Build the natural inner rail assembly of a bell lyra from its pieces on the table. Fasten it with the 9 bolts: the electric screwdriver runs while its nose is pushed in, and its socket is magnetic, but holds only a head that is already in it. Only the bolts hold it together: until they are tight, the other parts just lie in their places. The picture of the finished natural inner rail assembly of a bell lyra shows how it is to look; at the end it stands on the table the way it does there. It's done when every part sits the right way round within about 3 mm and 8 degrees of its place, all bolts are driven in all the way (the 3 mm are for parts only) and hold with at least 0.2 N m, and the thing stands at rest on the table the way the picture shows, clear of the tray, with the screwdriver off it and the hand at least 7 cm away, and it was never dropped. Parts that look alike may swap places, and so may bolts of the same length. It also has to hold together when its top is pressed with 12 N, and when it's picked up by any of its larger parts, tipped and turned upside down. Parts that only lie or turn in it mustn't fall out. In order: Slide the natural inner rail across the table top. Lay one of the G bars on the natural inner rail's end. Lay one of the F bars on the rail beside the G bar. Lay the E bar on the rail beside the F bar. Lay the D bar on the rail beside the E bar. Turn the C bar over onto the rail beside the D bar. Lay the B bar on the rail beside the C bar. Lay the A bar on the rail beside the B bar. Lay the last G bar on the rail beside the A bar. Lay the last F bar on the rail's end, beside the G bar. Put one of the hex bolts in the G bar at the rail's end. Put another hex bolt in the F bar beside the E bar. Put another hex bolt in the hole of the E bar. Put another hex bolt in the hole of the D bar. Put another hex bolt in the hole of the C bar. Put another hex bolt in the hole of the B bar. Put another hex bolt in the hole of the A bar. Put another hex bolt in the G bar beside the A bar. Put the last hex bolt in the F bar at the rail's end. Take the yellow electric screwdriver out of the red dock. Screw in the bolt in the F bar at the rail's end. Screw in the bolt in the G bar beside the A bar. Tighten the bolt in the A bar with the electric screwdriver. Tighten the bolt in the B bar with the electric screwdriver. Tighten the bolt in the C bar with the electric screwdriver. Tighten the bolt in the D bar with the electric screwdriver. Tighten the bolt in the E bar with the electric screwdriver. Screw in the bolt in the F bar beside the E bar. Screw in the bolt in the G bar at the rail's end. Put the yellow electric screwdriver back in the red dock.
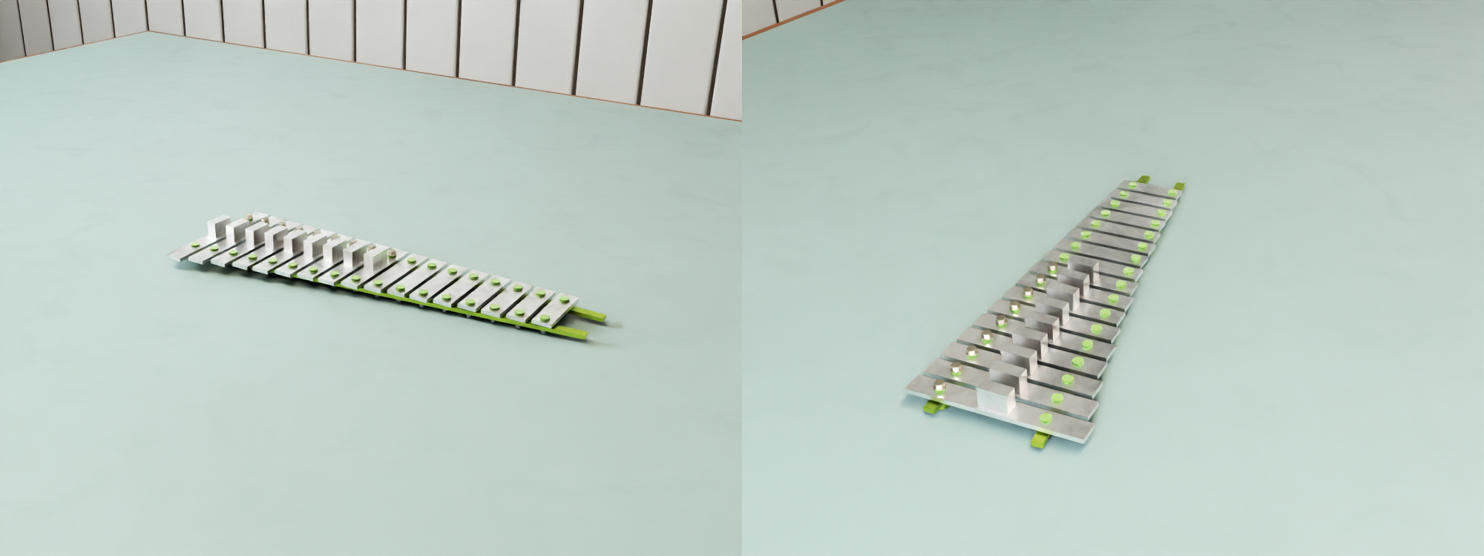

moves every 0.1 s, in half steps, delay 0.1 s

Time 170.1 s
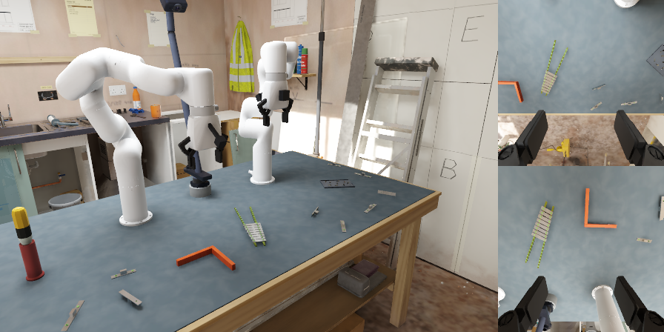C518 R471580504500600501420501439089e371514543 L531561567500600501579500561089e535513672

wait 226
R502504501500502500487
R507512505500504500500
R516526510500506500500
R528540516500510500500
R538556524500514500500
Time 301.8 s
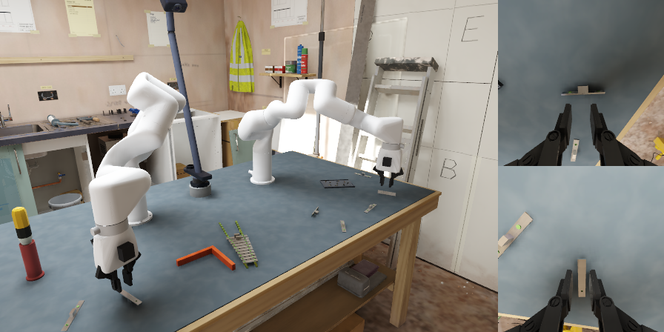C518 R418640439500600499561500579024e436531532 L659638601500600501585500447027e556549600

L506516502
L501506498
hold
hold
hold
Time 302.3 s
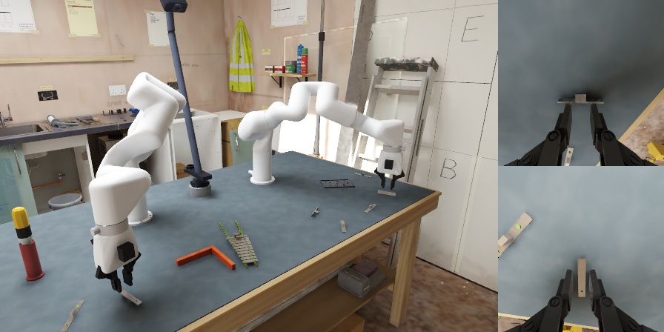C518 R418640439500600499561500579024e436531532 L659640602501600501586500449027e557550600

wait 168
L501502503
L502504505498500499500
L507508511
L509510516499500497500
L509512516499502497500
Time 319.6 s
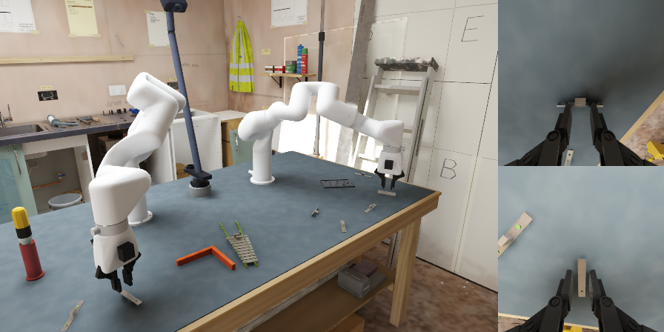C518 R418640439500600499561500579024e436531532 L661642604502600500586499449027e558550601

L508514513
L506516513499500497500
L504518508
L501516503
L502514501
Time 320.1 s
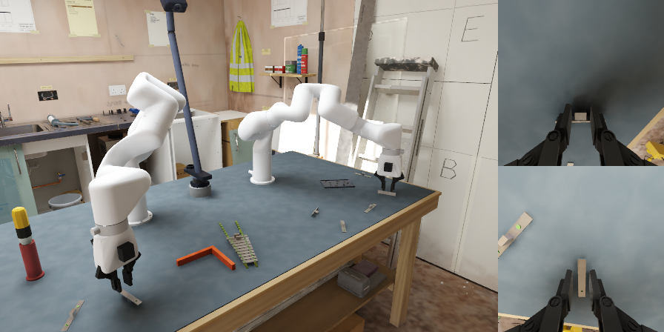C518 R418640439500600499561500579024e436531532 L662646607503600499586497448027e560552601

L500508500
L498508499
hold
hold
L500500500500500500489
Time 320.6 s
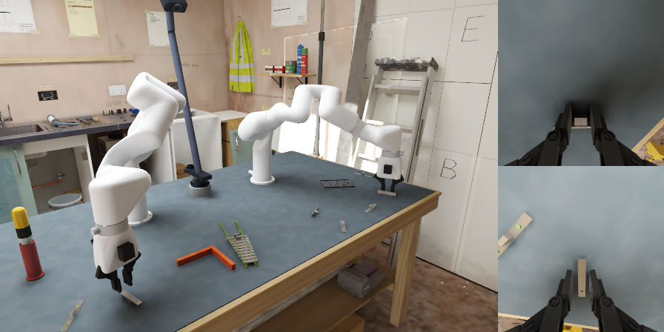C518 R418640439500600499561500579024e436531532 L662648607503600499586497448027e560552601

hold
hold
hold
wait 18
L500498500500500500491
L500496500500500500491
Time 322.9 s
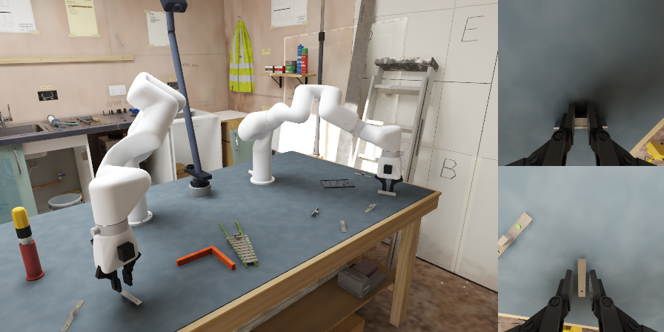C518 R418640439500600499561500579024e436531532 L662648607503600499586497448018e560552601

L500490500500500500491
L500484500
L500480500501502498500
L495478496506506496500
L489476490512510491500
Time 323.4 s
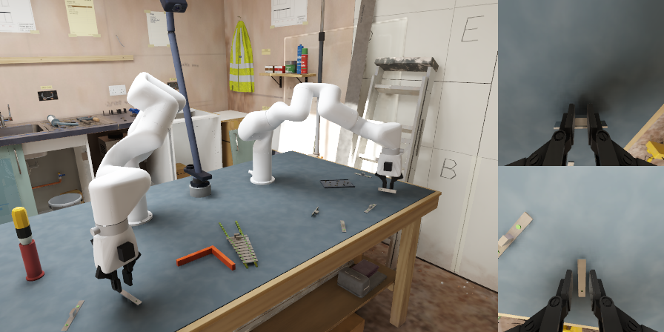C518 R418640439500600499561500579024e436530532 L662643606505600501584496446017e558550601

L484480486519516483500e444500467
L476488483527522478500
L468496476534528472500
L463496474538532465500
L460502475538532460500
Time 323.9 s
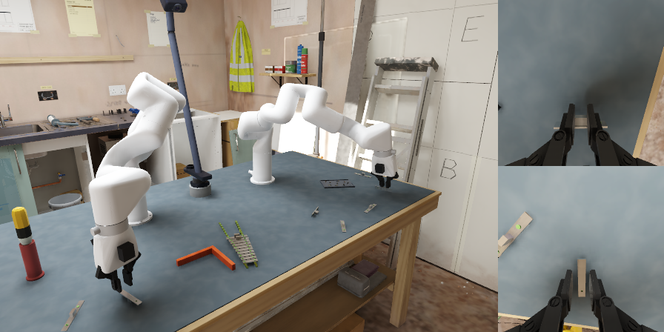C518 R418640439500600499561500579024e436530532 L655640601530593522569495428017e537552590

L458504474536532458500
L457504478535526455500
L452504474534522453500
L457506478530516458500
L464508483525512464500
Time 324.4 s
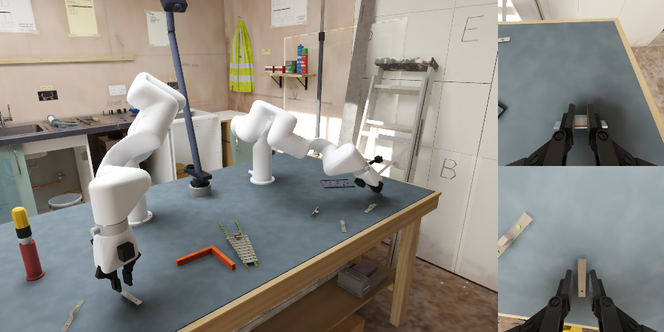C518 R418640439500600499561500579024e436530532 L642641594569564535548497412017e505572584

L476510491518506473500
L484514492511502483500
L492512497505500491500
L497512497
L500510500
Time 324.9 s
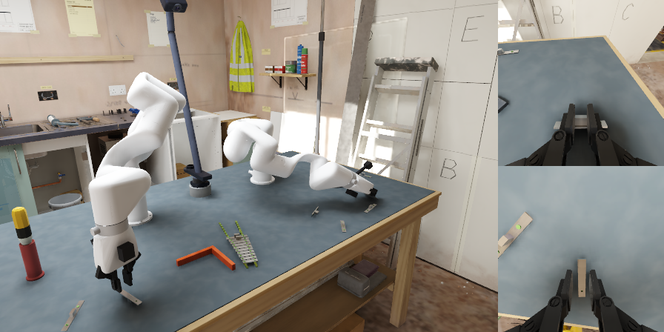C518 R418640439500600499561500579024e436530532 L639644592578549538545498411017e495588586

L501506503500500500515e499512502
L499502502500500500510
hold
hold
hold
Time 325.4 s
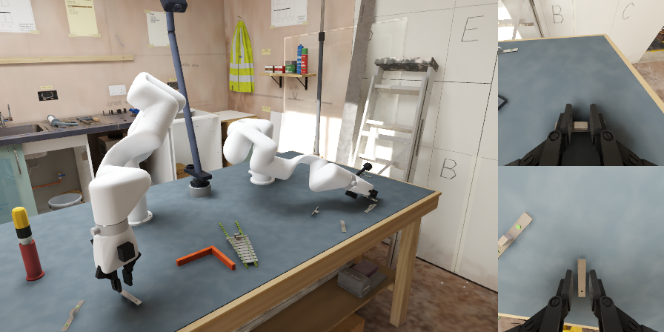C518 R418640439500600499561500579024e436530532 L639645592578549539545498411027e495590587

hold
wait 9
L500496500
L500494500
L501490498496500505500
L499488497493500514500
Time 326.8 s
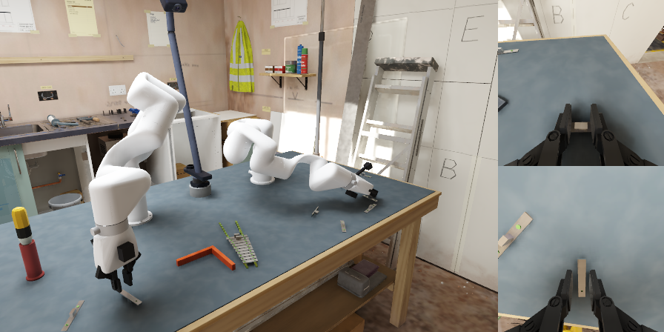C518 R418640439500600500561500579024e436530532 L638644592578550538545498411027e495587586

L500484500487500525500
L497488501482500538500
L496488499476500549500
L495496496473500558500
L495498496471500562500
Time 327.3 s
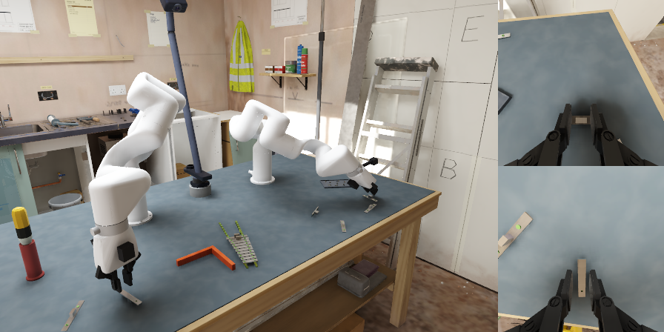C518 R418640439500600500561500579024e436530532 L638641592556578528545499411027e512555588

L495498496470500561500
L494498494472502556500
L496496499474502548500e583462536
L494498498481500536500
L495502496487500525500
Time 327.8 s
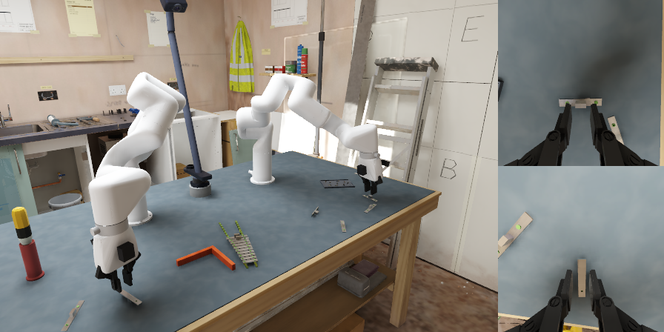C518 R418640439500600500561500579024e436531532 L636641591510599504545500411027e535539599

L499500497493500514500
L500500500
hold
hold
hold
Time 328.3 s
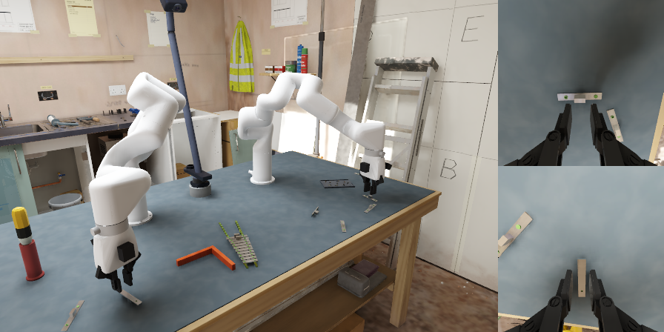C518 R418640439500600499561500579024e436530532 L636641591501600500545500411027e538538600

hold
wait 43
L500504500
L499512502
L497520503
L497522501
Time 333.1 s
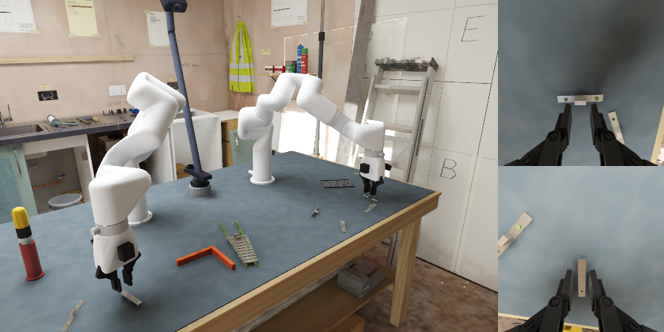C518 R418640439500600499561500579024e436530532 L636643591501600500545500411027e539539599

L500520500
L502516501
L501510503
hold
hold
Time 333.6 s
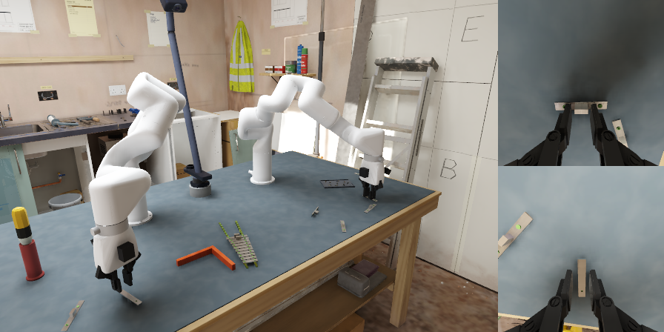C518 R418640439500600499561500579024e436530532 L636647591501600500545500411027e540541599

L500500500500500500489
hold
hold
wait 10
L500498500500500500491
L500492500500500500491
